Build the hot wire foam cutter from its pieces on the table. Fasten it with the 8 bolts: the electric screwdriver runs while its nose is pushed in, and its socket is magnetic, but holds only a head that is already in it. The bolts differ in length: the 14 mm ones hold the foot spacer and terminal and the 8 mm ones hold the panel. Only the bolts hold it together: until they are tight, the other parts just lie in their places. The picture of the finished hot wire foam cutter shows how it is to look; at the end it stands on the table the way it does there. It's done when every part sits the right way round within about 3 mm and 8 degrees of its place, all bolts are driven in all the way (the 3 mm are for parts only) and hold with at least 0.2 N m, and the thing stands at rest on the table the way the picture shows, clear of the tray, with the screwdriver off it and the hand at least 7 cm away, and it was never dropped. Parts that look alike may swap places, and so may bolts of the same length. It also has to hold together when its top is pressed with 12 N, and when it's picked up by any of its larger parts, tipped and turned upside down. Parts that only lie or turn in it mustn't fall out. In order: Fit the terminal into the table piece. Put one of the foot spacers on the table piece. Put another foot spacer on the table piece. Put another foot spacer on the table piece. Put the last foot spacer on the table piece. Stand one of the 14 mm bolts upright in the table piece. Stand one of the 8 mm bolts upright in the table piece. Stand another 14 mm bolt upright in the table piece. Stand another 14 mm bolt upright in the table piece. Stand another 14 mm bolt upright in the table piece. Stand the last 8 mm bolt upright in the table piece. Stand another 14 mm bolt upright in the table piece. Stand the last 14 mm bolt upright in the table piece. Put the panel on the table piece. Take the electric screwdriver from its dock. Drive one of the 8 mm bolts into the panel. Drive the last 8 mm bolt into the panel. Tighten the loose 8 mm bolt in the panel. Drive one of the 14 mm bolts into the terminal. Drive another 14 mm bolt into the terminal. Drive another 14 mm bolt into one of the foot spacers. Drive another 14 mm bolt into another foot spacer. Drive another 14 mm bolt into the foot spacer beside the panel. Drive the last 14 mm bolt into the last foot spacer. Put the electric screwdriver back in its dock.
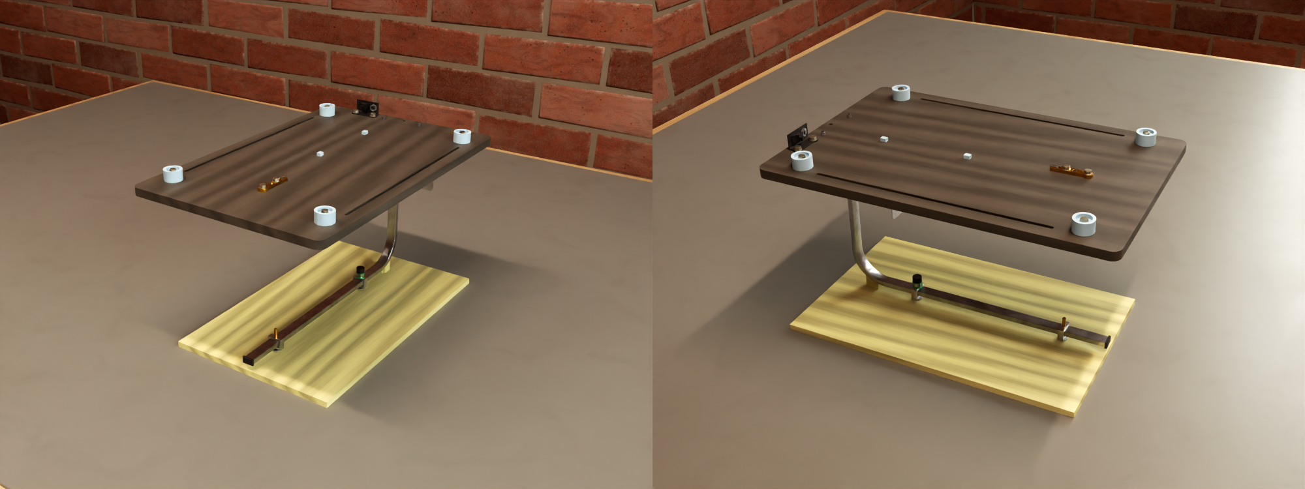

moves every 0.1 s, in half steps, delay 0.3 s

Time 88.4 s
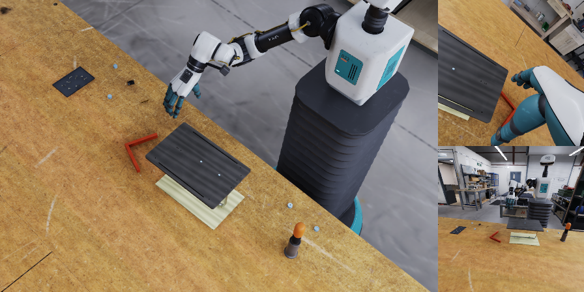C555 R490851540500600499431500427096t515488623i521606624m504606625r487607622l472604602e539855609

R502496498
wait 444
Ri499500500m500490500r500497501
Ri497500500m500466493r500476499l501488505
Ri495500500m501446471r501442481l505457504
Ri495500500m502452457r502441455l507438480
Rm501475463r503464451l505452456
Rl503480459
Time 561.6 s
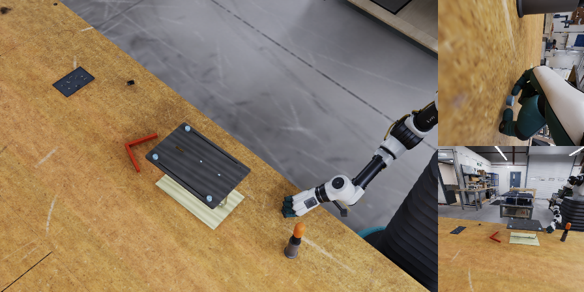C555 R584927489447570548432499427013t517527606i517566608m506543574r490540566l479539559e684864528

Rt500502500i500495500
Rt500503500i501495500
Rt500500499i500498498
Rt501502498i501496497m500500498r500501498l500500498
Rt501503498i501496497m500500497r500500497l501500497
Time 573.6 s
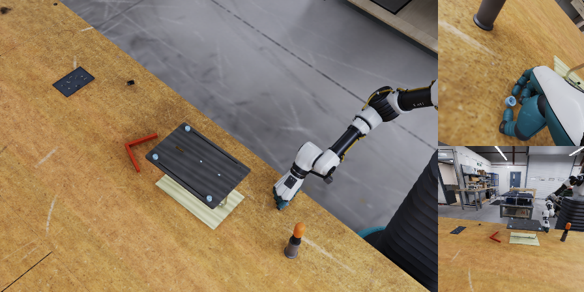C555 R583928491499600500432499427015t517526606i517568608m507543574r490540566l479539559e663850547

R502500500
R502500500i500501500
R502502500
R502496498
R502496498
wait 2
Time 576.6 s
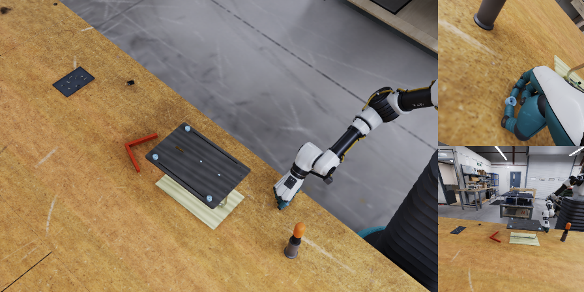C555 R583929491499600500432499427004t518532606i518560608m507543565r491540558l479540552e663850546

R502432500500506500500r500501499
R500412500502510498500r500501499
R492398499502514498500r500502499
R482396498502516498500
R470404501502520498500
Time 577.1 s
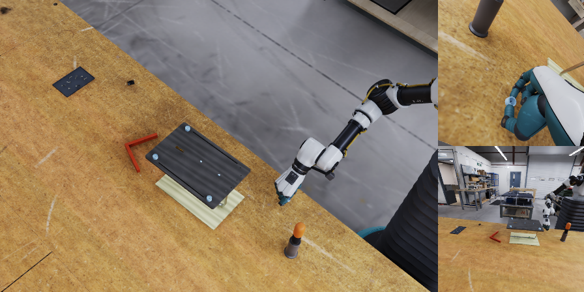C555 R583920491499600500430499429005t518532606i519560608m507545563r490542557l478542551e662846551

R456408507502522500500
R445414510502522500500
R435418511500522500500
R421424514500524500500
R413434517500526502500
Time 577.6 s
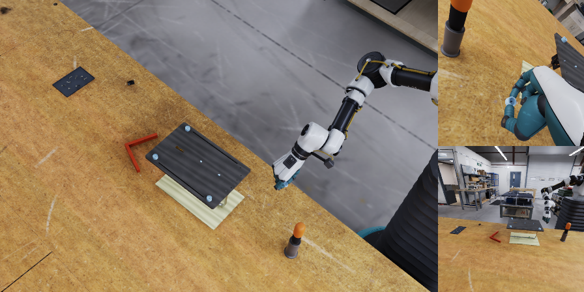C555 R576896493501600501420501441005t518533606i519560608m507545563r490543556l478542551e649824562

R405444518500526502500
R406456520498524502500
R413472517498522502500
R423488514498518502500
R443502508498512500500
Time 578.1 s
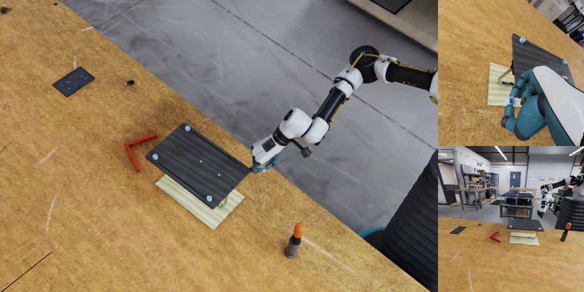C555 R554880497500600501409501459005t518533606i519560608m507545563r490543556l478542551e638815558

R464512504500508500500
R482516502
R496518498
R502512500
hold
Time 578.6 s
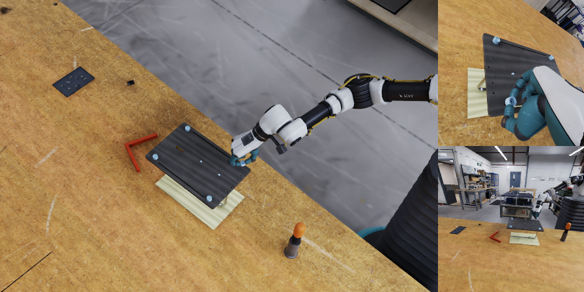C555 R538879500501600499405500470005t518533606i519560608m507545563r490543556l478542551e635830543

R502498500
hold
hold
hold
hold
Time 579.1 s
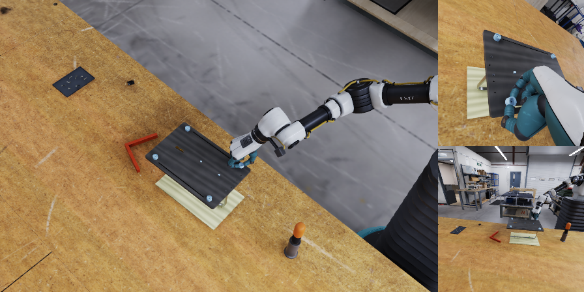C555 R538882500500600499404500470005t518533606i519560608m507545563r490543556l478542551e636832540

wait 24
Rt501503498
R504502502
R504508504
R502512502
R502510500
R502506498
R502502500
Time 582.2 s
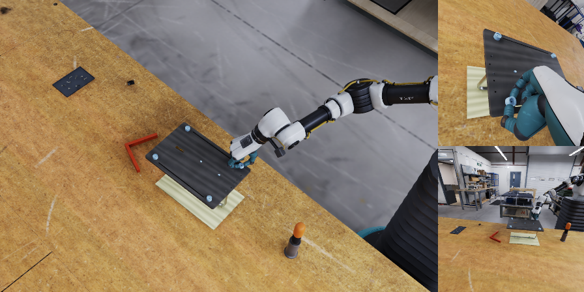C555 R538883500500600499404500470005t518533606i519560608m507545563r490543556l478542551e636833540

hold
Rt499502499i500496498
Rt500501500i500499500
Rt500499500i500501500
R504498500t500496500i500503500
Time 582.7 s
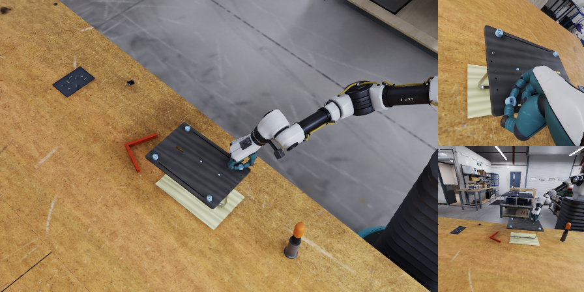C555 R538885500500600499404500470005t519533606i519560608m507545563r490543556l478542551e636834539

Rt500494499i500506499m500500501
Rt499493501i499507499m500499505r500500503l501498503
R502496500t499497500m500500506r500499505l500497505
Ri499502500m500500506r500499505l500498505
R502494500m500500506r500499505l500499505
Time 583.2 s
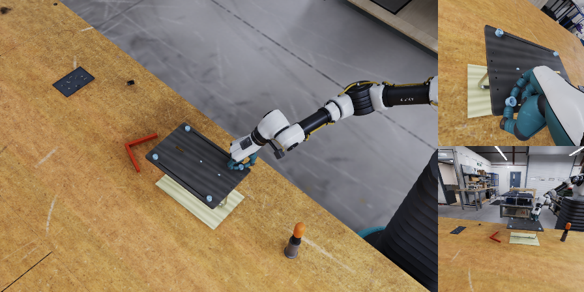C555 R538885501500600499404500470010t518529606i518563608m507545563r490543556l479542551e636834539

R504490500r500499505l500500504
R504486500m500499503r500498504
R504480500
R502472500
R501462506
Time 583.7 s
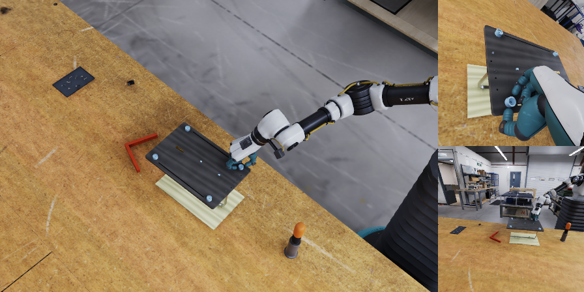C555 R538885501500600499404500471015t517526606i517568607m507544573r490542564l479539558e636834539

R499458510
R499470506
hold
hold
hold
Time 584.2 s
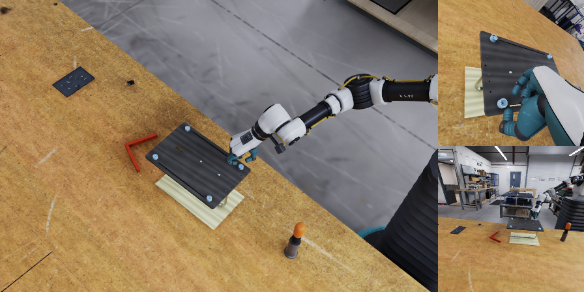C555 R538878502500600499404500470015t517526606i517568607m507543574r490540566l479539559e635829543

hold
R504496500
hold
hold
hold
hold
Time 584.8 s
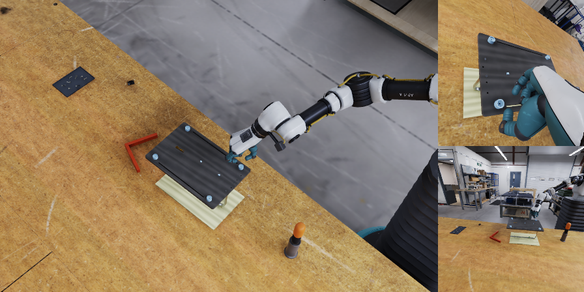C555 R537877502500600499404500470015t517526606i517568607m507543574r490540566l479539559e635828543

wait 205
R502492502500502500500t500508500i501492500
R501478510500506500500t500504499i500498499
R500470522502512498500t500509497i501492497m500500498r500500498l500501498
R498482540504522496500t501514494i502488494m500500497r500500497l501500497
R500502554506532495500t502516493i503485493m500500497r500500497l501500497
R502514560505538493500t502513495i502489495m500500497r500500497l501500498
R504516558506538495500t501509496i501492498m500500497r500500497l500500498
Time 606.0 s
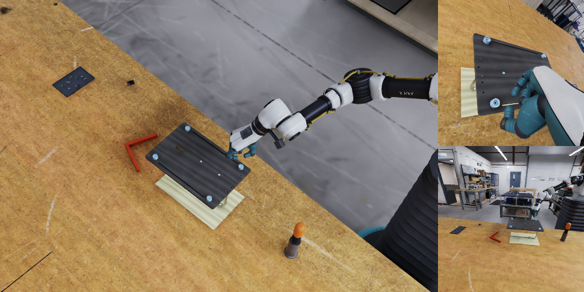C555 R537874504500600499403500474007t517532605i518564606m507543573r490540565l479539559e634825546

R508518553506538495500m500500497r500500497l500500498
R513522547504538496500m500500497r500500497l500500498
R518528538501538494500t500493503i499505504m500500503r500500503l500500502
R523534530499538494500
R530540519499538494500r500500503
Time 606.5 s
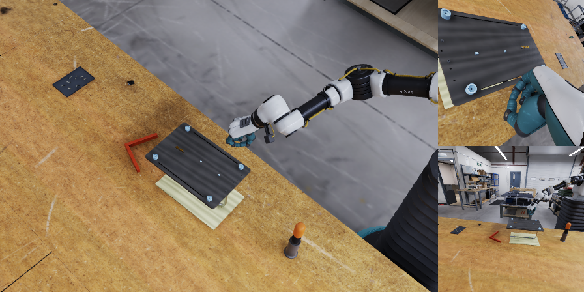C555 R537877519506600502400506505000t518542603i519554604m507543568r490540560l479539555e635824548

R538542514499538494500m499500502r500500502l500500502
R543546511497538492500m499500502r500500502
R547546511497536492500m500500502r500500502l500500502
R552548513499536492500m500500502r500500502l500500502
R554548514499536492500m500501502
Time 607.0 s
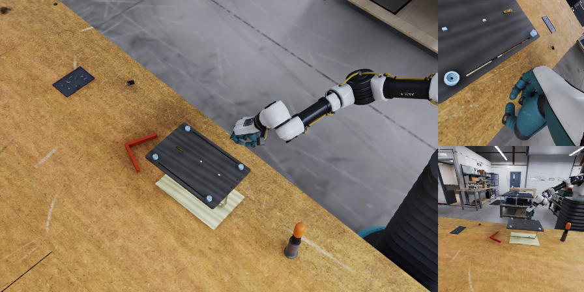C555 R544887526512599499408511537000t518536606i518558608m507543571r490540563l479539557e638829546

R554550520501538492500
R553548527503538492500
R554544535507538491500
R551538541509536493500
R551534549511536493500
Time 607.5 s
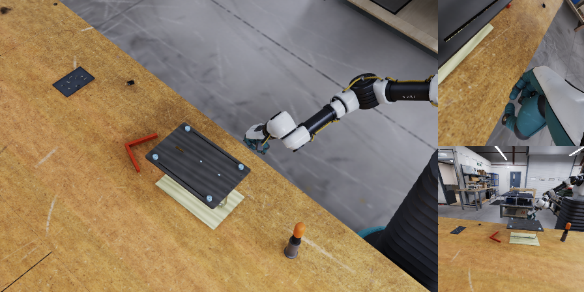C555 R556900529517598493425518564001t518535606i518559608m506544574r490540566l479539560e642835547

R550530555514536495500
R548524559516534496500
R549518565518534496500
R552512569518534496500
R552508569520532498500
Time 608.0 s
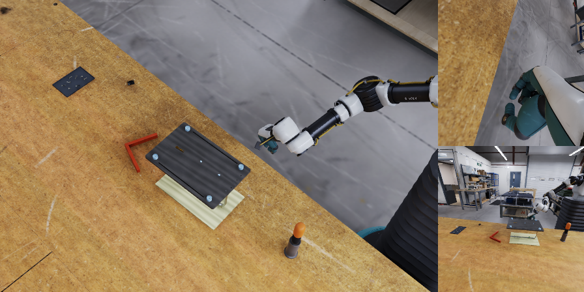C555 R569911540521598494451516586001t518535606i518559608m506544574r490540566l479539560e647838548

R552506571522532500500
R548504569522530500500
R540500558520524500500
R531496543516518500500
R523494532514514501500
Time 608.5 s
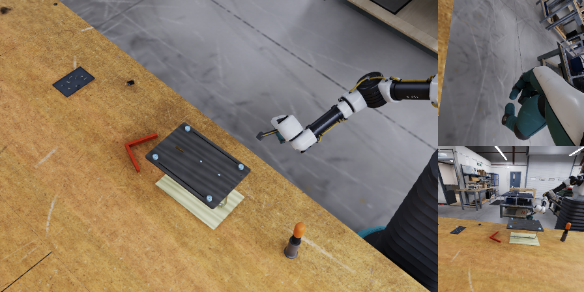C555 R581915558522597503478502598001t518535606i518559608m506544574r490540566l479539560e651838552

R516494522510510501500
R511496511
R504496502502502500500
hold
hold
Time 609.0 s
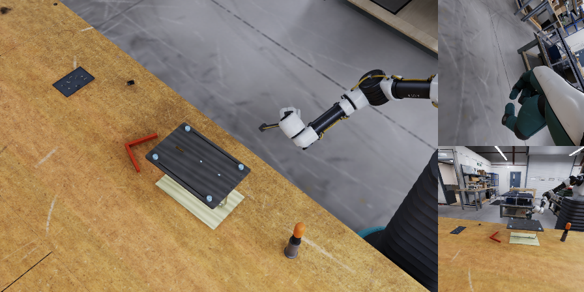C555 R589915570523597513494488599001t518535606i518559608m506544574r490540566l479539560e652837554

R502496498
hold
hold
B499498501
B499497501
B498496502
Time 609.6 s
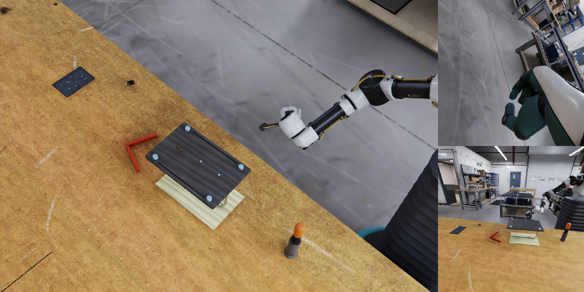C555 R589915570523596513495488599001t518535606i518559608m506544574r490540566l479539560e653837554

B498494502
B497492503
B497491504
B496491504
B495489505
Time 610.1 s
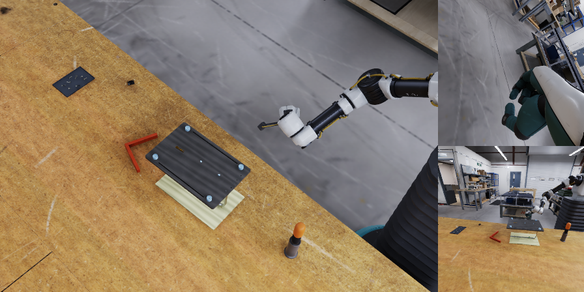C555 R588915572523596513495488599001t518535606i518559608m506544574r490540566l479539560e651837555

B495487505
B495486506
B494485506
B493484507
B493483507
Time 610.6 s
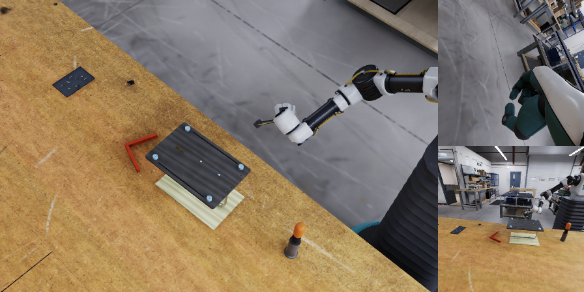C555 R583915575523596514493488599001t518535606i518559608m506544574r490540566l479539560e647837559

B493481508
B492480509
B491479509
B491478509
B491476510
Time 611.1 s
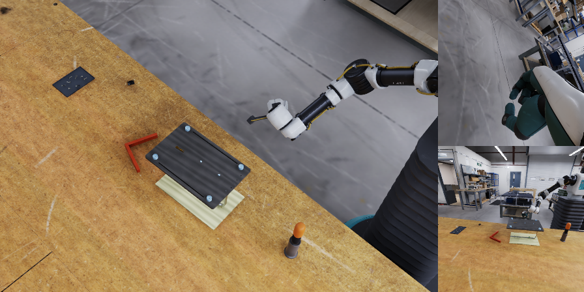C555 R576915580522596514490488599001t518535606i518559608m506544574r490540566l479539560e641837566

B491475511
B490474511
B489473511
B489472512
B489471512
